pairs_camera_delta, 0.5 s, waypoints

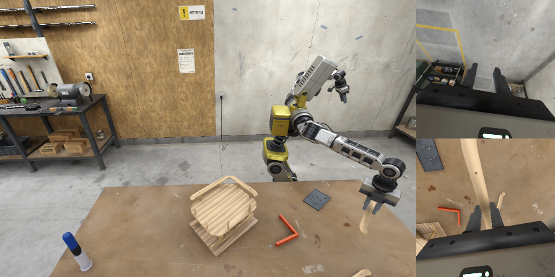R 655 285 801, 4 86 50, 70 33 -63, 20. L 1034 -289 1510, 44 80 41, 12 -50 86, 36. Base. Camera 944, -4 -86 -51

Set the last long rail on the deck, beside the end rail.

R: position x=-40 y=+3 z=-2 rotation rx=+0.2 ry=+2.3 rz=+1.6 grip=-20 | L: position x=+9 y=+12 z=-23 rotation rx=+0.0 ry=+2.6 rz=+1.3 | base forward=+0 left=+0 turn_left=-16.2
